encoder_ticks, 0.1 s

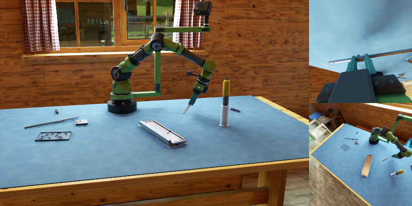R joints -38 49 43 86 -53 97 -3, 149 374 68, -23 -34 -91, 86 -51 -2, 26. Camera 1844 -194 570, -94 20 -28, 20 98 0
1612,2608,2538,3021,1450,3150,2008,26

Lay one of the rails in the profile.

1667,2587,2540,3045,1484,3126,2061,0
